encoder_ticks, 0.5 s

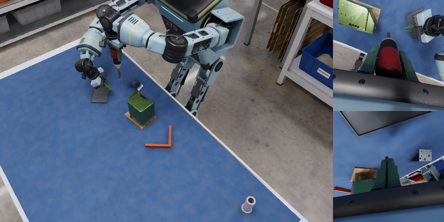R joints 99 13 -108 49 -53 79 71, 526 -81 78, -42 34 -84, -68 -73 5, 2. L joints 123 10 -86 79 -78 99 82, 501 8 360, 0 0 -100, 21 -98 0, 37. Torso joints 460. Base. Camera 1017 1021 1329, -40 -48 -78, -78 63 1
3174,2194,819,2608,1449,2942,2856,2,3450,2164,1065,2942,1159,3170,2979,37,460,0,0,2048

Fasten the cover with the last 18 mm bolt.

3135,2172,885,2523,1481,3027,2589,0,3451,2163,1066,2942,1160,3171,2979,27,460,0,0,2048
